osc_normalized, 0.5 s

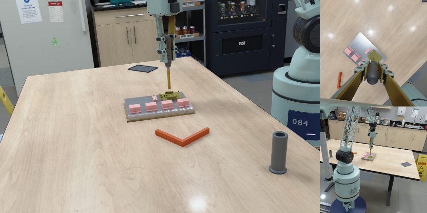R 243 -525 208, 2 0 -100, -94 33 -2, 31. Base. Camera 1488 57 550, -83 -42 -38, -43 90 -6

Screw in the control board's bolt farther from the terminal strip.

[-0.276, 0.096, -0.100, 0.008, -0.009, -0.023, 0.99, 0.000, 0.000, 0.000]
